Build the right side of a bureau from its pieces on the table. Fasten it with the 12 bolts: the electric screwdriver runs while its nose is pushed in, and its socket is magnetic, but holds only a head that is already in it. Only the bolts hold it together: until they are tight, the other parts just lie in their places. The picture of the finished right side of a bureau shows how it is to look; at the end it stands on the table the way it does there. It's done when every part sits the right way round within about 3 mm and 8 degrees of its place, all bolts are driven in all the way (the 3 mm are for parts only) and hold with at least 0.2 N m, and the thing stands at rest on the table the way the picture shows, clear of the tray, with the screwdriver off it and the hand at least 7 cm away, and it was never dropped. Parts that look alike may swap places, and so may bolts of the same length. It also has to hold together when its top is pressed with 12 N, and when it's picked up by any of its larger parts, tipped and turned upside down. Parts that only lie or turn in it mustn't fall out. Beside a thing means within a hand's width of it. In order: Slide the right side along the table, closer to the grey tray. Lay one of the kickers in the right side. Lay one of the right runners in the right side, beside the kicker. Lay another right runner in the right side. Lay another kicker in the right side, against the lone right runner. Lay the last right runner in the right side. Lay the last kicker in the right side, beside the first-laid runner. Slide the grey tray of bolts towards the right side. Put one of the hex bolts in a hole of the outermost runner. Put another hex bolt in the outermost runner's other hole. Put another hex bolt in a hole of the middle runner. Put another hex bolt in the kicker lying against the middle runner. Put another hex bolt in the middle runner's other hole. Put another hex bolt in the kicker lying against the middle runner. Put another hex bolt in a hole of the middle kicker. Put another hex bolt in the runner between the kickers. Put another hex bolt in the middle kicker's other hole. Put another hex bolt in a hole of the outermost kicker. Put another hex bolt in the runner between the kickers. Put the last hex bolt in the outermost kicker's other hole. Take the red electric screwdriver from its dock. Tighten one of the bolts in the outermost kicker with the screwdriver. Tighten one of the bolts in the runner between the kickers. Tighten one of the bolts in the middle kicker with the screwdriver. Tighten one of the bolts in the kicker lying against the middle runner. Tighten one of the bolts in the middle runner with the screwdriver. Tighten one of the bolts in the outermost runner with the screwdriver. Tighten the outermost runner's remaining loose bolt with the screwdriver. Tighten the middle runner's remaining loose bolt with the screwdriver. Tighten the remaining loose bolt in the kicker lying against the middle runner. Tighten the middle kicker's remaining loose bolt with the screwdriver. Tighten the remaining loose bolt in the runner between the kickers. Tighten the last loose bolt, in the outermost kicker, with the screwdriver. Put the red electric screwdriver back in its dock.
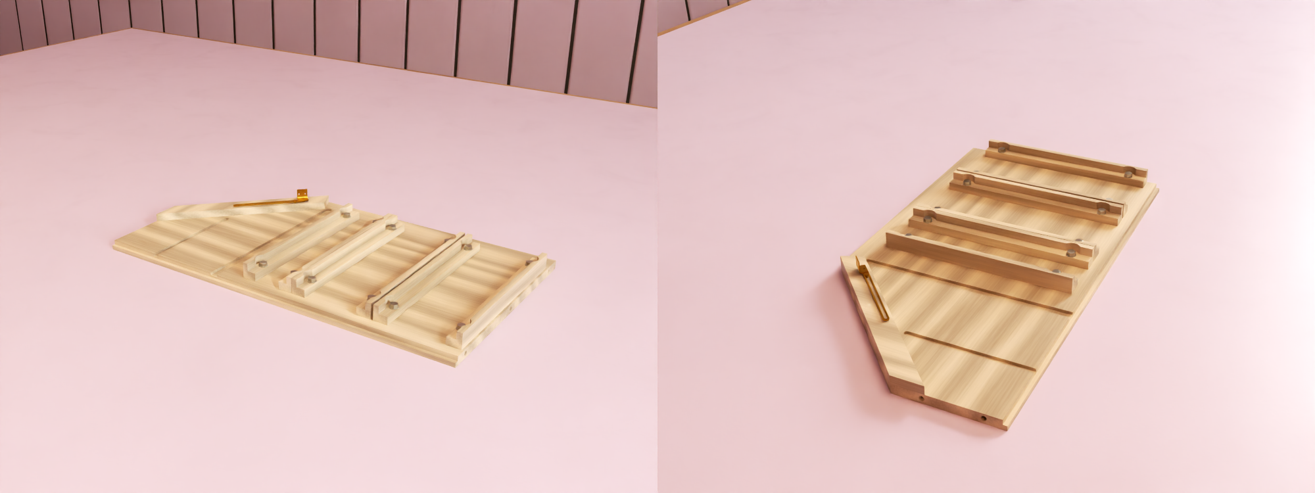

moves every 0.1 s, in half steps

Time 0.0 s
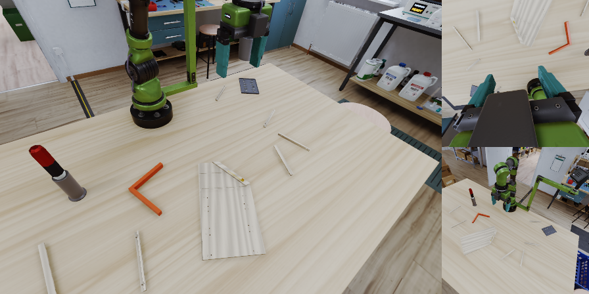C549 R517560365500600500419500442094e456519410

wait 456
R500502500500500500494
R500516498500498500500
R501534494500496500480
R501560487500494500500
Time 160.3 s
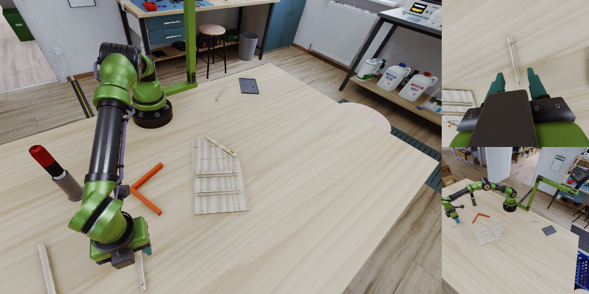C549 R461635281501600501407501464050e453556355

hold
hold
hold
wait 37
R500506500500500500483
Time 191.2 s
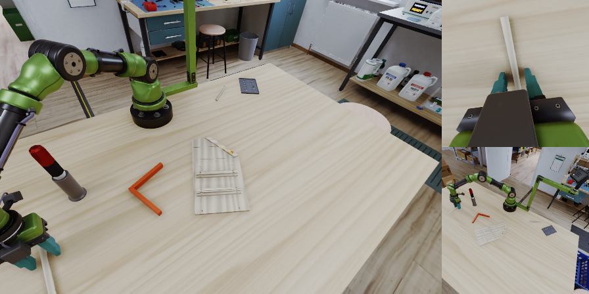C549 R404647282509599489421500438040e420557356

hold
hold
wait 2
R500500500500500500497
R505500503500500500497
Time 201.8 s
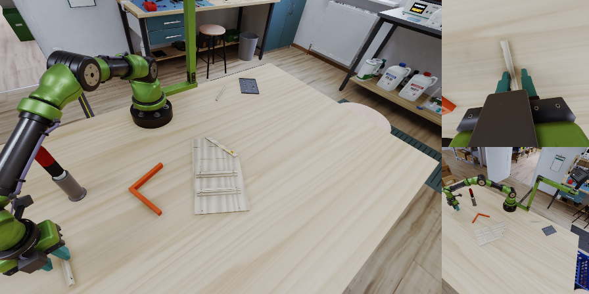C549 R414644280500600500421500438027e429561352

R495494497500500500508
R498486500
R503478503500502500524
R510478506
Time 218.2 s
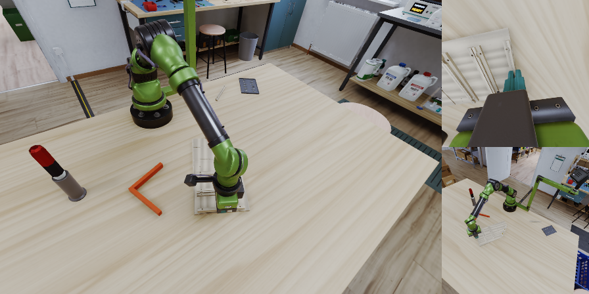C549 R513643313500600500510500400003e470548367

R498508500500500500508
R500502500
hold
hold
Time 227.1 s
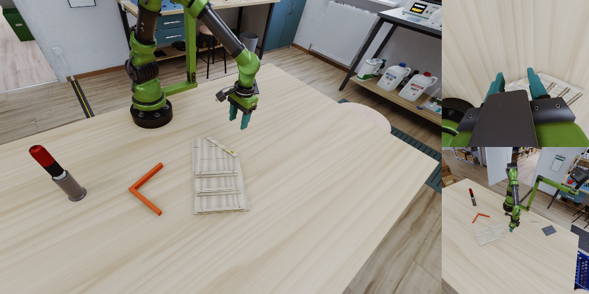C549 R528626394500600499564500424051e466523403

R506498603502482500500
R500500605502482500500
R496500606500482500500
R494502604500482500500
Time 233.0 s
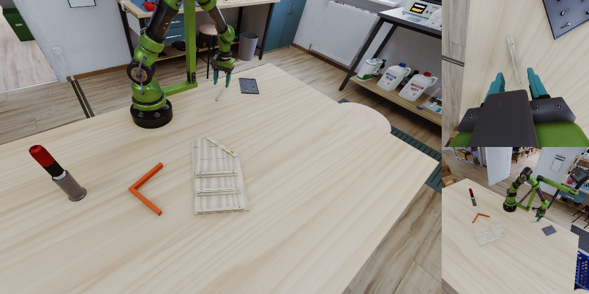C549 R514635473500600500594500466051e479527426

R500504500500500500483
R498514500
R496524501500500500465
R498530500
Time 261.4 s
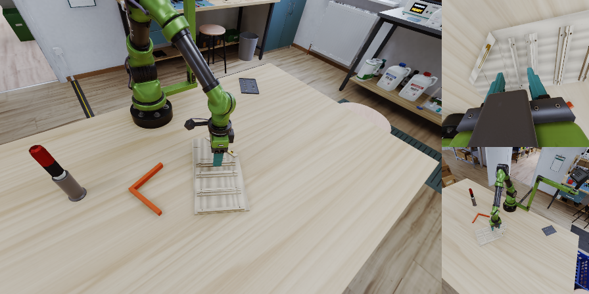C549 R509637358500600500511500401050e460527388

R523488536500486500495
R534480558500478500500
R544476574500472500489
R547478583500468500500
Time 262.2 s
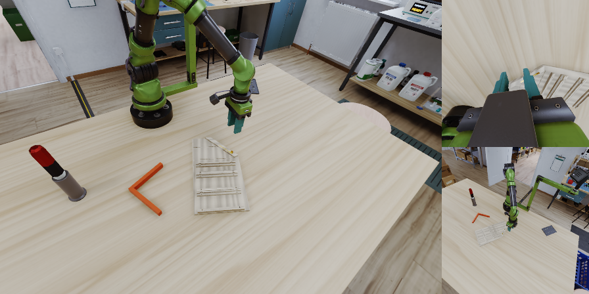C549 R526630391500600500550500413034e465524398

R536492592500470500497
R533494595500472500500
R531494597502472500497
R527496596502470500500
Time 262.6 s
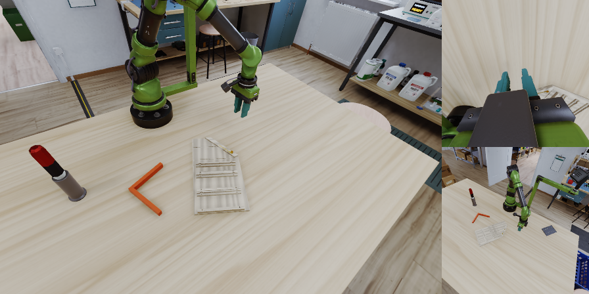C549 R533628412500600500567500426028e470525402

R523498597500470500497
R523500597500472498500
R522500600502472500500
R517500599502470500500
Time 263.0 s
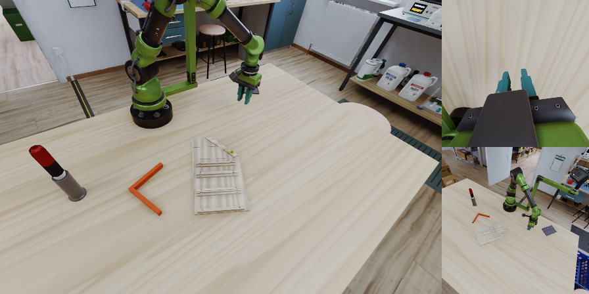C549 R537628433500600500582500443025e477527407

R515502599500468500497
R513504600500468500507e542524523
R513506600502468500500
R512510600502468500500
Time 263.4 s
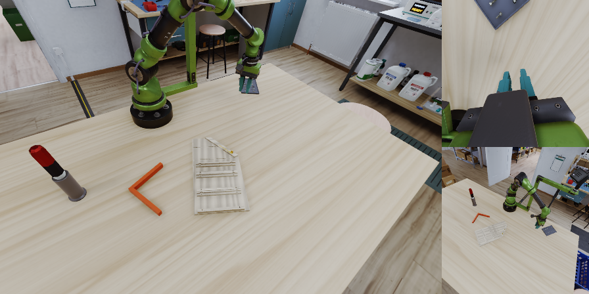C549 R540629452500600500592500461022e486532413

R508512601500466500500
R505516600500466500500
R504520596502466500500
R503522592501466498500
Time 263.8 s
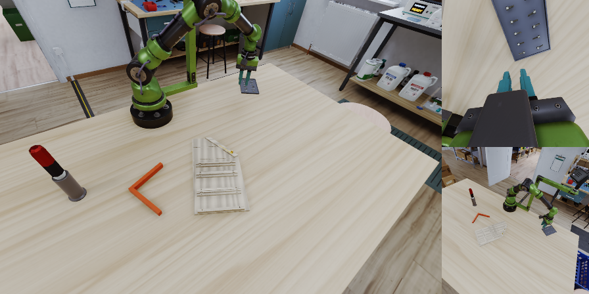C549 R541632473499600500599501486022e495539423

R502524578501470498500e534540537
R501526549500482500500
R501524520500492500500e520524506
R500514508
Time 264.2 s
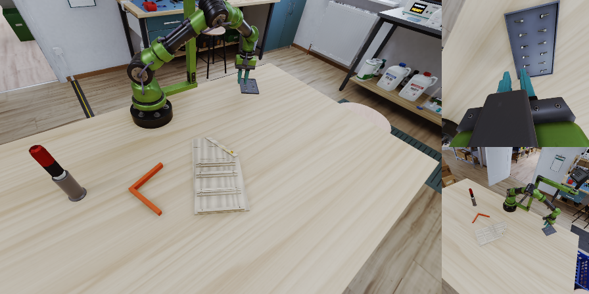C549 R541638485500600500600500501022e501546428

hold
hold
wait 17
R500502500500500500489
R500514498
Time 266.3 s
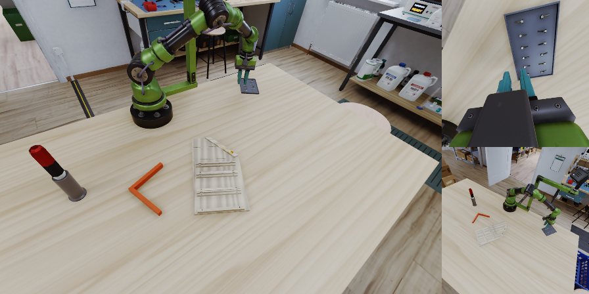C549 R541638485500600500600500501022e501547428

R500530498500500500486
R498534500
R498528500e513518495
R500520500
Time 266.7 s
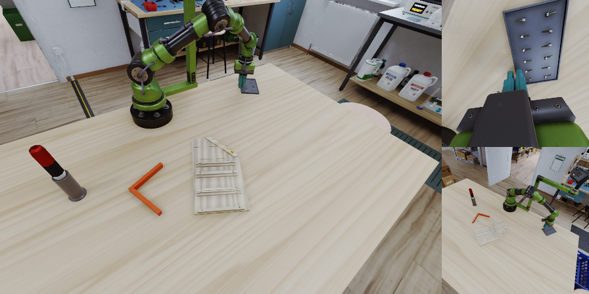C549 R541644485500600500600500501006e504550428

R502516500e512516491
R502510501
R500506500500498500494
hold
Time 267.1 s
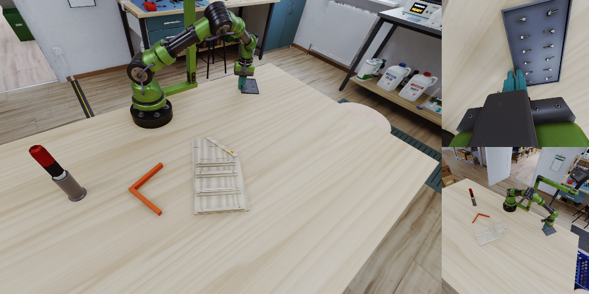C549 R541646485500600500600500501006e505552427

hold
hold
hold
hold
hold
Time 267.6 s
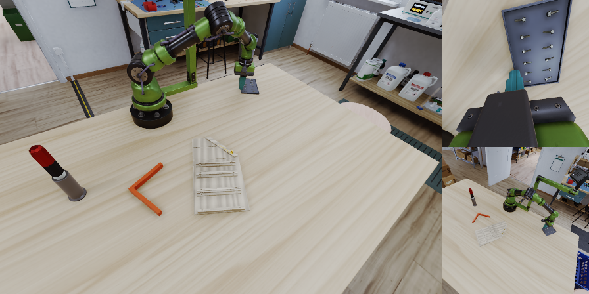C549 R542646485500600500600500502000e505552427

hold
hold
hold
hold
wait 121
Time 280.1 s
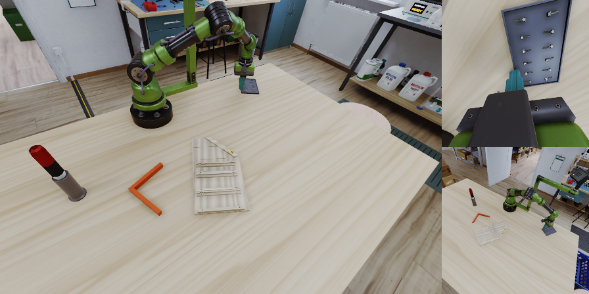C549 R542646485500600500600500502000e505552427

R500504500500500502514
R500500500500500502510
R500496500
hold
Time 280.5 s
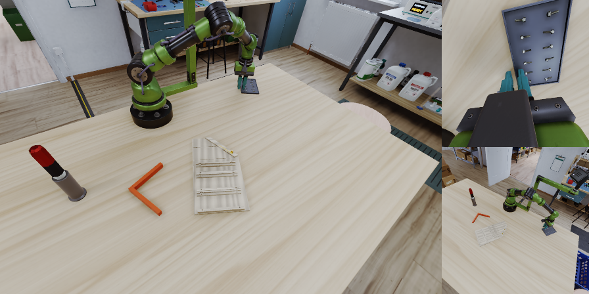C549 R542646485500600500600500502014e505552427

hold
hold
R502504500
R502506500
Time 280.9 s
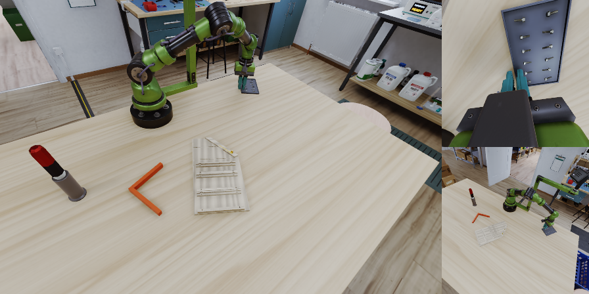C549 R542646485499600500600501502010e505552427

R500506500
R500504500
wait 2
R500500500500500500490
hold
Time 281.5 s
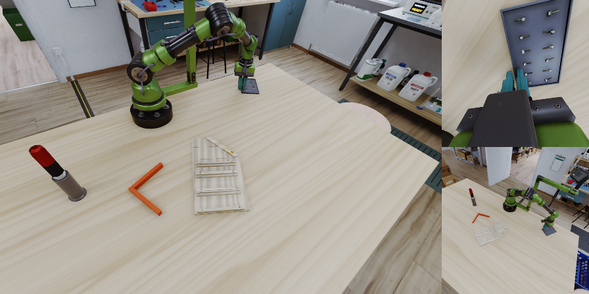C549 R542647485500600500600500502010e505552427

hold
hold
hold
hold
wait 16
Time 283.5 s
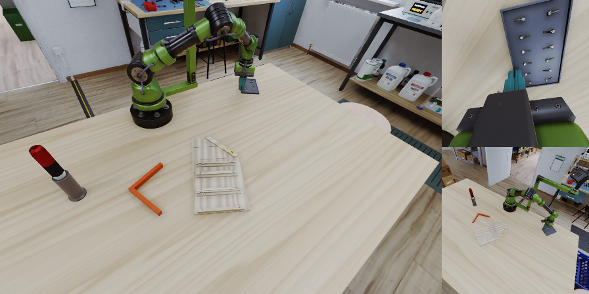C549 R542647485499600500600501502003e505552427

R497500497
R492500485
R487500472500500500500
R482500461
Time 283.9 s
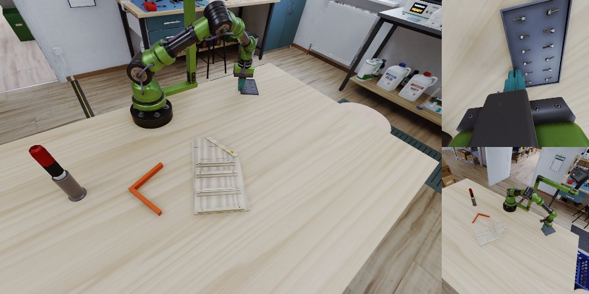C549 R540647482500600501600499503003e505551425

R482500459
R482500459
R480500458
R480500458
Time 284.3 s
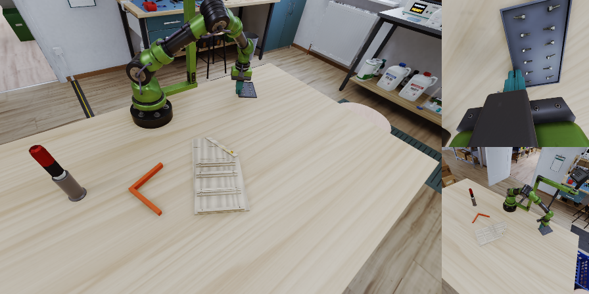C549 R537647474501600501600499503003e502547420

R482500459
R482502457
R482502457
R479500454
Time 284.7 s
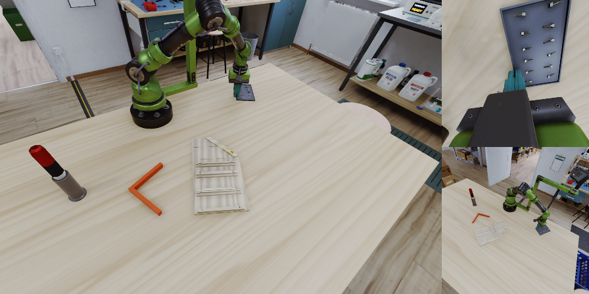C549 R534647467501600502600499503003e499544415

R479500456
R482494461
R486500468498504500514
R492502483498502500505
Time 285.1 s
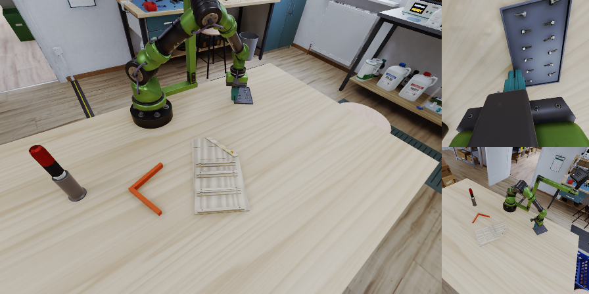C549 R531647461501600501600499503003e496541410

R496500493
hold
hold
hold
hold
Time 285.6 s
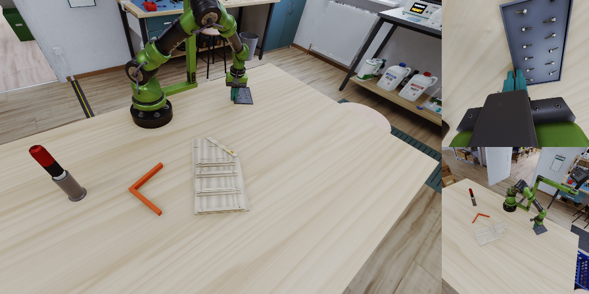C549 R530647460500600500600500502006e496541410

hold
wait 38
R500496500
R500480500
R500462502500500500503
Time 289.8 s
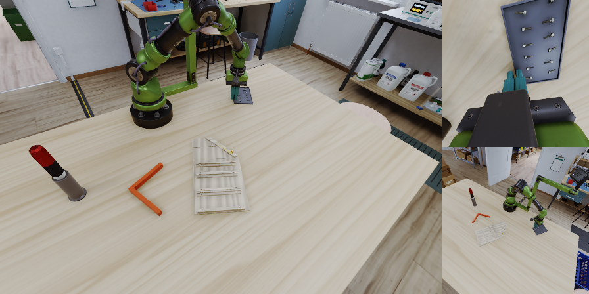C549 R530644460500600500600500502006e495540410

R506442507
R512428516500502500508e477480497
R517422529
R523424538500500500507
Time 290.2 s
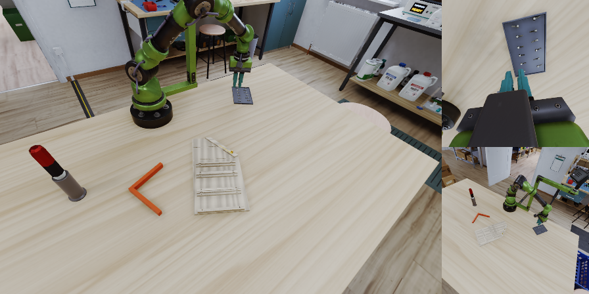C549 R533628465500600500600500501020e490535410

R528426547
R529430551
R529440551
R528454547
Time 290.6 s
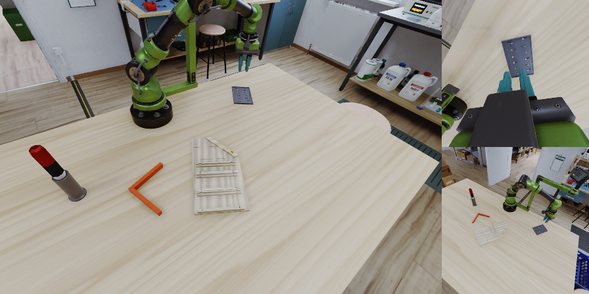C549 R538615474500600500600500502021e491535417

R523472538
R515488527500500500504
hold
hold
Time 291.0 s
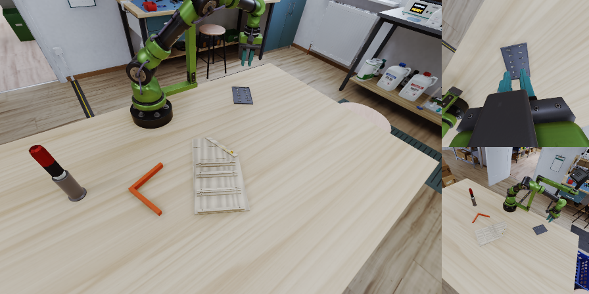C549 R542612480500600500600500502021e493537422

R500500500
R500498500500500500504
R500500500500500500497
hold
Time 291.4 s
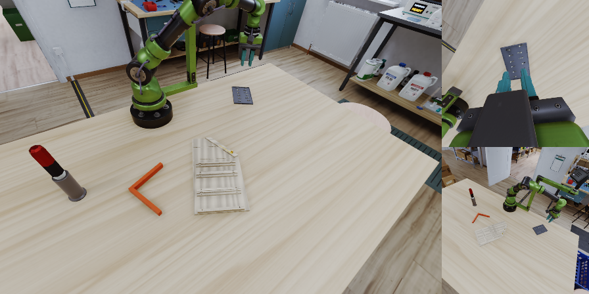C549 R542611480500600500600500501025e493537422

hold
hold
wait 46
R500500500500502500500
R501502496500514500500
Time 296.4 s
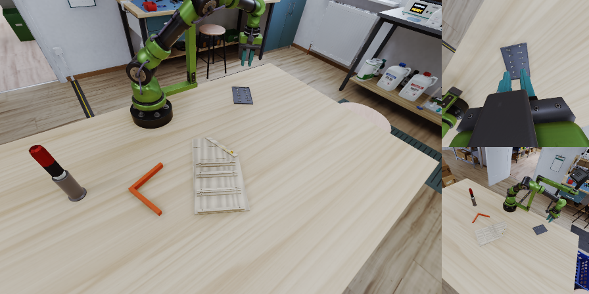C549 R542612480500600500600500501022e493537422

R502504491500530500500
R503512487500546500500
R502522483500558500500
R502530483500564500500
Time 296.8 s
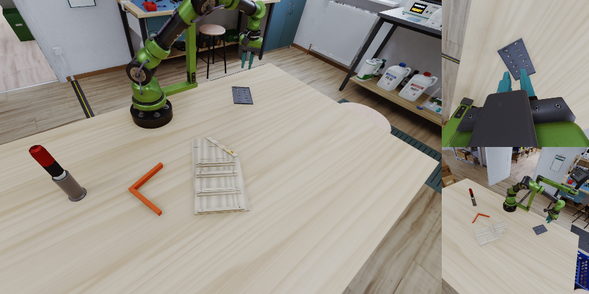C549 R542614477500600500595500469022e492536422

R502536483500566500500
R503542485500566500500e507506494
R503546485500566500500
R505550485500564500500
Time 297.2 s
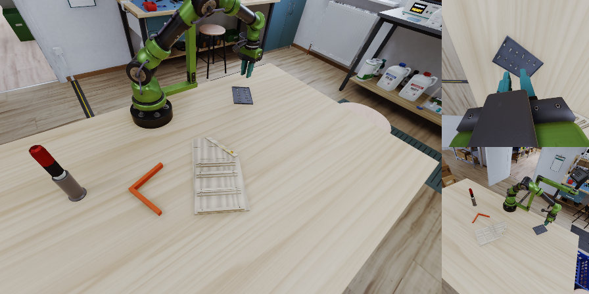C549 R543623474500600500569500428022e493537421

R505554486500564500500
R505560488500564500500
R505564488500560500500
R502554493500542500500
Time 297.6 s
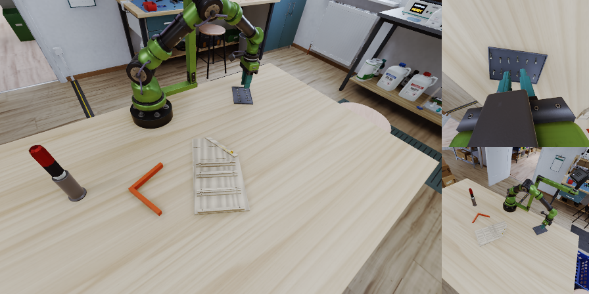C549 R544636471499600500529500404022e497541423

R501538496501520498500
R502518500501506498500
R502506500500502500500
hold
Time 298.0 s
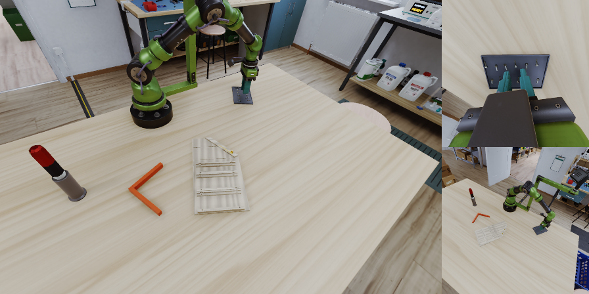C549 R544641471500600501520500402022e498543424

hold
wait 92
R500502500500500500491
R501510498
R501520496500502500490
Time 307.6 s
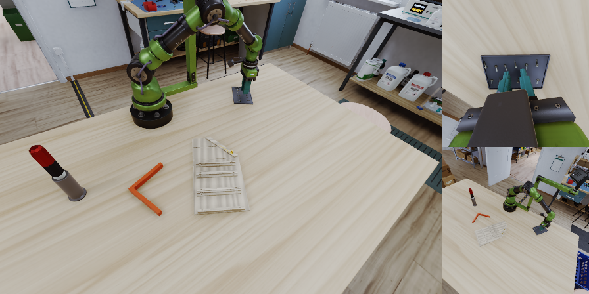C549 R545642471500600500520500402022e499543424

R501520496
R500518498
R500514500
R500512500
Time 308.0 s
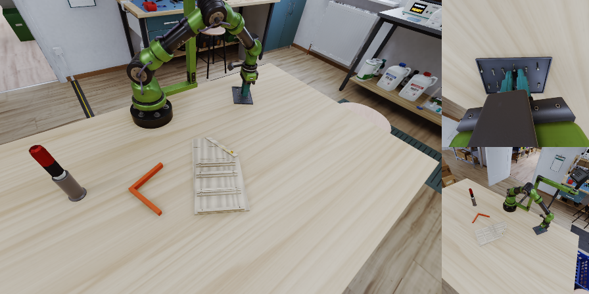C549 R545646470500600500519500402012e500545424

R500508500
R500506500
R500504500
hold
R502504500500500500488
hold
